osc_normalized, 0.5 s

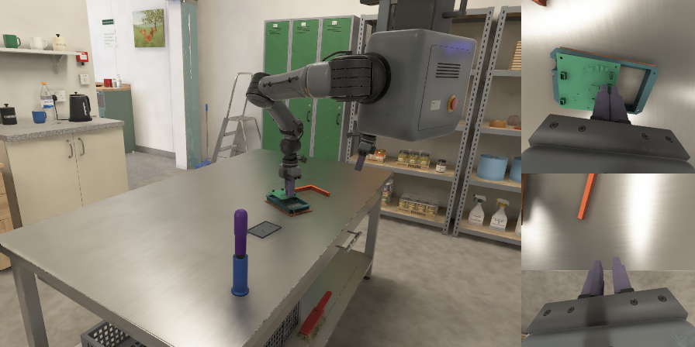R 381 -345 141, 13 15 -98, 46 -88 -8, 20. L 466 10 63, -2 -3 -100, -99 10 1, 6. Base. Camera -503 957 561, 74 -60 -29, -62 -78 3

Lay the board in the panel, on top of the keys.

[0.000, 0.000, 0.000, 0.000, 0.000, 0.000, 0.57, -0.001, 0.006, -0.067, -0.136, 0.031, -0.005, 1.00, 0.000, 0.000, 0.000]
